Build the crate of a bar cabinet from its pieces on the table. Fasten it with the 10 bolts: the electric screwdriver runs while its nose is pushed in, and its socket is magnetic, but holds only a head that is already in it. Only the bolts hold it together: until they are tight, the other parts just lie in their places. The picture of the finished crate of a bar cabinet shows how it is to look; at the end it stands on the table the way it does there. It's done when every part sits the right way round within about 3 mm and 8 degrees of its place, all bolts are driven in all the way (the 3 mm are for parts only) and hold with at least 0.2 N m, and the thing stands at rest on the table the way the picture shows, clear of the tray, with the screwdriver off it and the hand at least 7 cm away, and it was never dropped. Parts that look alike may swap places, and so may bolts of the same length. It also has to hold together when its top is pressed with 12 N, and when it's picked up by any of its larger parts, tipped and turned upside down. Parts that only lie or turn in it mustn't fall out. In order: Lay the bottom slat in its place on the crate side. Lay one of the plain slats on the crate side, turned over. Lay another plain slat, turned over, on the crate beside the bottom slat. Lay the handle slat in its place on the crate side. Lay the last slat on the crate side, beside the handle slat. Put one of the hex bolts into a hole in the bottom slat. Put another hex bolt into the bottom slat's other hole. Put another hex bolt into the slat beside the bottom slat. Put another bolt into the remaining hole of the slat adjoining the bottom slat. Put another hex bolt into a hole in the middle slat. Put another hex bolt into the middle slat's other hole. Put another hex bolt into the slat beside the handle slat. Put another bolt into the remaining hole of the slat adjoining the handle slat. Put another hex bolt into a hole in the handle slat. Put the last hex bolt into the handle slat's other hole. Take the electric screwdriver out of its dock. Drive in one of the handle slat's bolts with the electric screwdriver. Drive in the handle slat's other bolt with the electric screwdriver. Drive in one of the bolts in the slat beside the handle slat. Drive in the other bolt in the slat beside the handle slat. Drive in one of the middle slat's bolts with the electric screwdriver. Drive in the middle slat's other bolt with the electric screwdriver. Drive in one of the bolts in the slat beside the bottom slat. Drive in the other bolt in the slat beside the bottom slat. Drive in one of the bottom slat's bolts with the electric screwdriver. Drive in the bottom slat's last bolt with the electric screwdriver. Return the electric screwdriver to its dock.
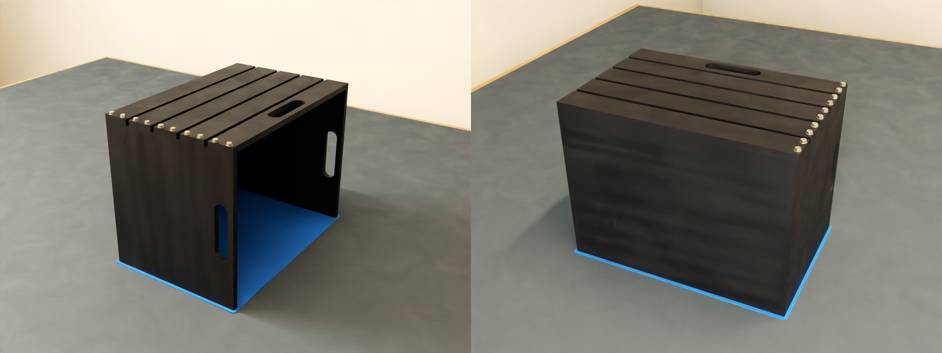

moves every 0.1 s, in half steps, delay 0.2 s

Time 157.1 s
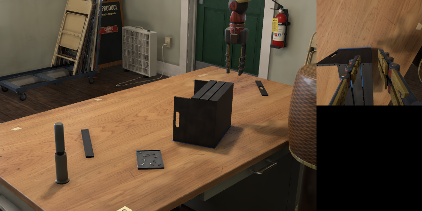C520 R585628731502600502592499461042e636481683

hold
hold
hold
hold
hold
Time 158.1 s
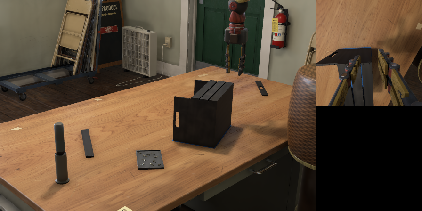C520 R585628731502600502592499460042e637481684

R542492577500554500508
R551492592502562500500
R555494599502564500510
R556508597502566500500
R552522594502566498503
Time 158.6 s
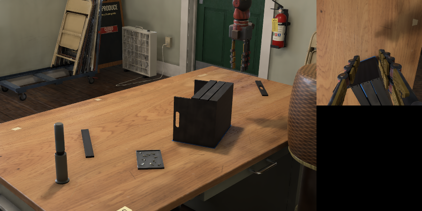C520 R595627750502600501566499425052e640482694

R549534591502566498500
R545538590502566498504
R546538593504566499500
R549536598504566499500
R552536596504566501500
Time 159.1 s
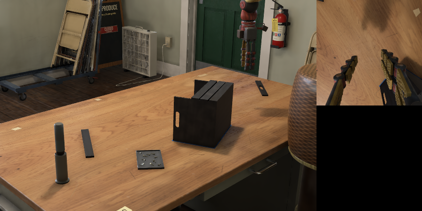C520 R606634772503600499517499401060e641490708

R551538592504566501500
R550538587504566501500
R549540583502566500500
R549540581504566501500
R551542582504564499500
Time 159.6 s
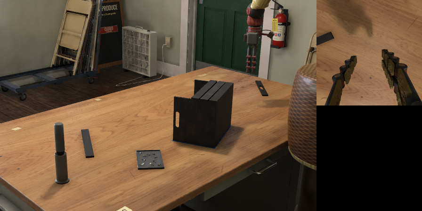C520 R619645798502600499457500409060e645503726

R550540585504564499500
R549540591504566501500
R546538593504566501500
R542540592504566501500
R539538587504564501500
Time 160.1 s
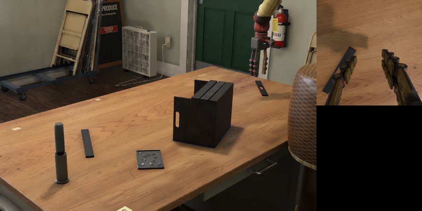C520 R633656821501600499413501450060e651520742

R536536576504558501500
R524532555504542501500
R514526530504524501500
R504514511
hold
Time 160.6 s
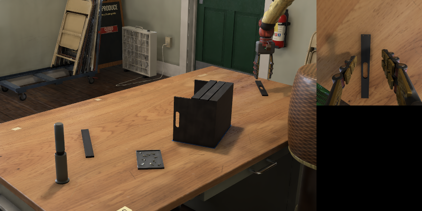C520 R643667843500600499400500501060e656541755

hold
hold
hold
hold
hold
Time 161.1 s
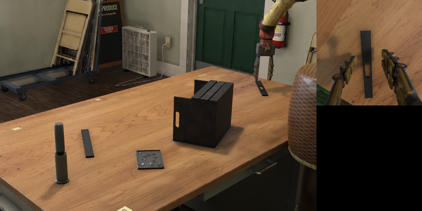C520 R644669845500600500400500505060e657544756

hold
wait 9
R500496498
R502506500
R503520503500502500490
R507540506e502566511
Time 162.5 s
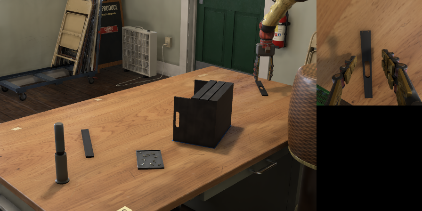C520 R644669845500600500400500504060e657544756

R511554507500500500483
R514556503500500500500
R511540507
R506530501
R500522498
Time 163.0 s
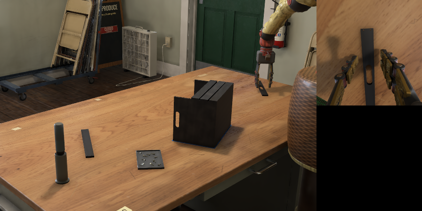C520 R646681847500600499400500505049e658557758

R498510498
hold
hold
hold
hold
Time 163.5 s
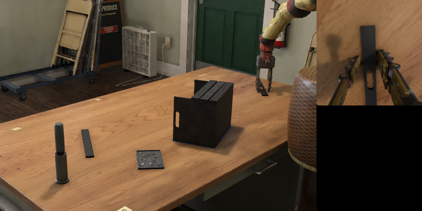C520 R646687848500600500400500505043e658562759

hold
R501496496500500500477
hold
hold
hold
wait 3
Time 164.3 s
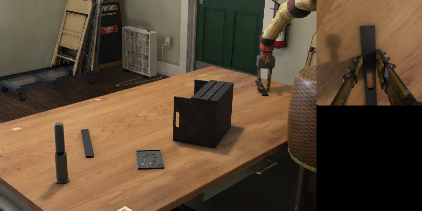C520 R646687848500600500400500505031e658562759

hold
hold
hold
hold
hold
